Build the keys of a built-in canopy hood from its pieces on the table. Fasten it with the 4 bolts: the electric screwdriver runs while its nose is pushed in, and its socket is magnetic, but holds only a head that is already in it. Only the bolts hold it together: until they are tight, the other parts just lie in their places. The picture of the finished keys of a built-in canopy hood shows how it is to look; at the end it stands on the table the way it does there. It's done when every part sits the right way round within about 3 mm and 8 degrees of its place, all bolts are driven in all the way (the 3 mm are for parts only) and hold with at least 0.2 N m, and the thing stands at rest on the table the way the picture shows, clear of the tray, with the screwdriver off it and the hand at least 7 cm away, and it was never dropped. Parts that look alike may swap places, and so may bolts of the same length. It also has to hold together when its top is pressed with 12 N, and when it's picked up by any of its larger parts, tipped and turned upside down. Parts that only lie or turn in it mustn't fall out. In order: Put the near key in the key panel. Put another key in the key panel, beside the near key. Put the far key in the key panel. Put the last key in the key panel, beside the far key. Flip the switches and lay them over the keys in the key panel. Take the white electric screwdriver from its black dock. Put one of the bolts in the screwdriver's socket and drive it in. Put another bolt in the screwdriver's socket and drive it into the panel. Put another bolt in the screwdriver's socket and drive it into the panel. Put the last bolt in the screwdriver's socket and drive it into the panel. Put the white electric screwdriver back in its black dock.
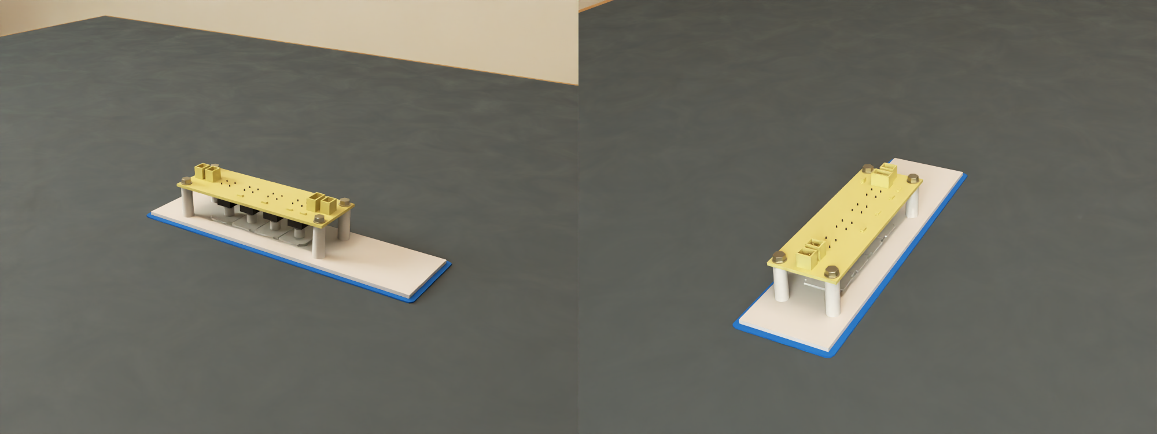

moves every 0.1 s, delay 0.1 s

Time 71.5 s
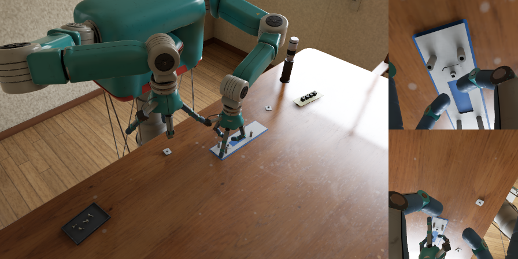C542 R484638403500600501473499596034t500476611i596500608m500524611r406500611e412587393 L531693452500600500406500534015t500514611i592500612m500486611r404500609e566623513

hold
hold
hold
hold
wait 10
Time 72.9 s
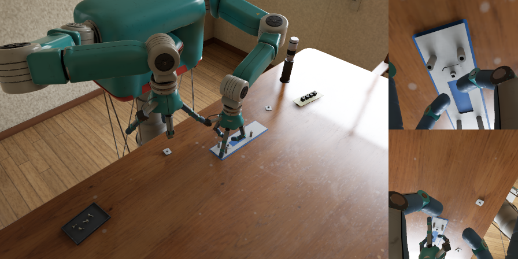C542 R484638403500600501473499596034t500476611i596500608m500524611r406500611e412587393 L531693452500600500406500534015t500514611i592500612m500486611r404500609e566623513

hold
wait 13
R499499501t500503500m500496500r497500497 L500497501
R499502505500499500500t500505500m500495500 L501493503
R498506510500497500500m500495500 L503488507
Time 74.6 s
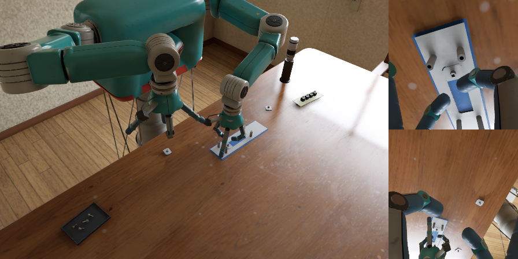C542 R484638404500600501472499596032t500478611i596500608m500522611r407500611e412587393 L531693452500600500406500534015t500514611i592500612m500486611r404500609e566623513

R497511517500495500500t500504500m500495500 L507482514
R496517524500492500500t500503500m500495500r497500497 L510477520
R496523532500489500500t500504500m500495500 L515473528
R496527537500487500500t500504500 L519473534
